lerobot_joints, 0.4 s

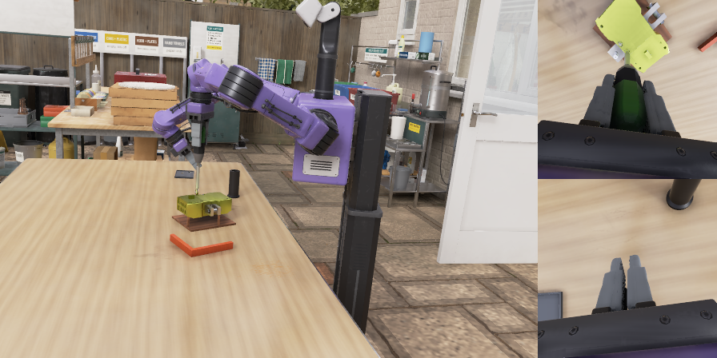R joints 112 12 26 62 9 -119 45, 502 -242 852, -61 -15 -77, -25 97 1, 9. L joints 124 40 76 111 -29 -108 87, 428 113 1017, 0 0 -100, 26 97 0, 32. Torso joints 677. Base. Camera 132 1656 1320, 4 -97 -25, -100 -6 7
{"right_j1.pos": 111.7, "right_j2.pos": 12.0, "right_j3.pos": 26.2, "right_j4.pos": 62.2, "right_j5.pos": 9.2, "right_j6.pos": -118.8, "right_j7.pos": 44.5, "right_grip.pos": 9, "left_j1.pos": 123.5, "left_j2.pos": 40.1, "left_j3.pos": 75.8, "left_j4.pos": 111.0, "left_j5.pos": -29.3, "left_j6.pos": -107.9, "left_j7.pos": 86.8, "left_grip.pos": 34, "t1.pos": 677.4, "forward.pos": 0.0, "left.pos": 0.0, "turn_left.pos": 0.0}

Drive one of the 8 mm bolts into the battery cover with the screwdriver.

{"right_j1.pos": 118.8, "right_j2.pos": 21.1, "right_j3.pos": 31.4, "right_j4.pos": 79.9, "right_j5.pos": -24.6, "right_j6.pos": -99.3, "right_j7.pos": 16.6, "right_grip.pos": 10, "left_j1.pos": 123.5, "left_j2.pos": 40.0, "left_j3.pos": 75.8, "left_j4.pos": 111.1, "left_j5.pos": -29.4, "left_j6.pos": -107.8, "left_j7.pos": 86.8, "left_grip.pos": 28, "t1.pos": 679.1, "forward.pos": 0.0, "left.pos": 0.0, "turn_left.pos": 0.0}
